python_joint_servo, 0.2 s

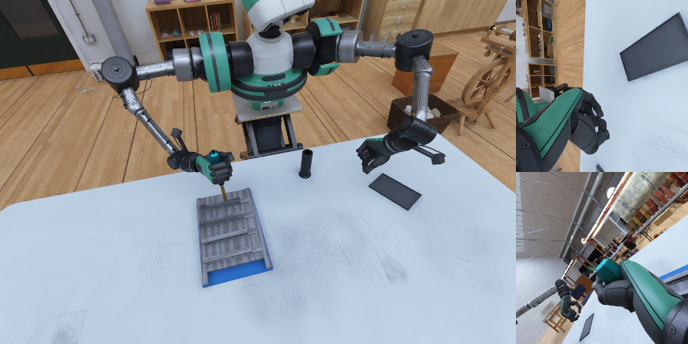R joints -3 96 -28 121 56 49 96, 422 -199 211, 8 99 7, 98 -9 18, 0, tips 36 65 101, 20 36 70, 5 35 70, -9 30 68, -20 28 66. L joints 112 42 -114 81 -53 96 -11, 488 186 124, -1 -56 -83, 82 -48 32, 0, tips 18 -37 106, 19 -57 108, 6 -44 74, -10 -40 66, -21 -40 59. Torso joints 206. Base. Camera 958 -240 694, -69 13 -71, 23 97 -5
right.servo_j([-0.051, 1.678, -0.492, 2.120, 0.979, 0.847, 1.681])
right.gripper.move(0.000)
right.move_thumb(0.036, 0.065, 0.101)
right.move_index(0.020, 0.036, 0.070)
right.move_middle(0.005, 0.035, 0.070)
right.move_ring(-0.009, 0.030, 0.068)
right.move_little(-0.020, 0.028, 0.066)
left.servo_j([1.961, 0.737, -1.997, 1.421, -0.927, 1.668, -0.185])
left.gripper.move(0.000)
left.move_thumb(0.018, -0.037, 0.106)
left.move_index(0.019, -0.057, 0.108)
left.move_middle(0.006, -0.044, 0.074)
left.move_ring(-0.010, -0.040, 0.066)
left.move_little(-0.021, -0.040, 0.059)
torso.move(0.206)
base.move(0.000, 0.000, 0.000)

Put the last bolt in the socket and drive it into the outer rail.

right.servo_j([-0.056, 1.655, -0.487, 2.114, 0.964, 0.837, 1.687])
right.move_thumb(0.034, 0.074, 0.096)
right.move_index(0.021, 0.043, 0.053)
right.move_middle(0.005, 0.045, 0.055)
right.move_ring(-0.011, 0.042, 0.050)
right.move_little(-0.023, 0.039, 0.047)
left.servo_j([1.961, 0.736, -1.997, 1.418, -0.926, 1.669, -0.186])
left.move_thumb(0.017, -0.037, 0.106)
left.move_middle(0.006, -0.044, 0.075)
